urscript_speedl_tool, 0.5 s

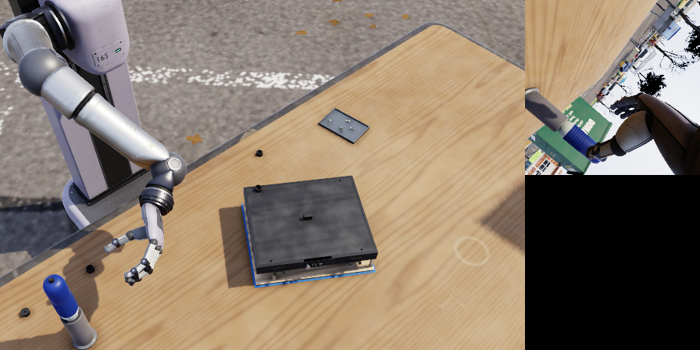R -246 859 511, -76 20 -61, 63 0 -78, 70, tips 13 -2 105, 18 81 105, 3 80 105, -10 81 102. Base. Camera 1788, 1 77 64, 100 -1 0

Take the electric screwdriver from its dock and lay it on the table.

speedl(in_tool([0.005, 0.001, 0.005, 0.00, -0.02, -0.01]), a=5)
rq_move(33)
set_thumb([0.000, 0.000, 0.000])
set_index([0.000, 0.000, 0.000])
set_middle([0.000, 0.000, 0.000])
set_ring([0.000, 0.000, 0.000])
set_base([0.000, 0.000, 0.000])
